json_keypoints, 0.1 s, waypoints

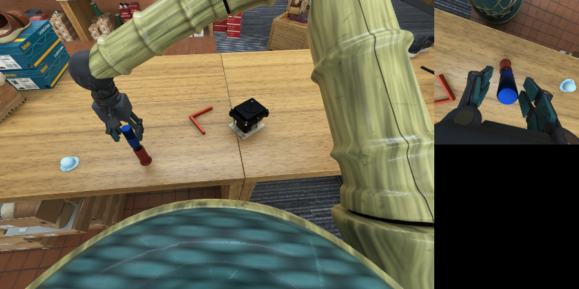R 494 322 189, 3 5 -100, -15 99 4, 62. Base. Camera 123 3 654, 59 3 -81, 6 -100 0
{"arm": {"points": [490.1, 316.1, 308.7, 499.9, 281.2, 187.1, 487.6, 362.6, 190.7]}, "base": [0.0, 0.0, 0.000]}

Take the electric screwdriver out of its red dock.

{"arm": {"points": [491.5, 318.2, 245.9, 501.7, 283.7, 124.3, 489.3, 365.0, 128.0]}, "base": [0.0, 0.0, 0.001]}
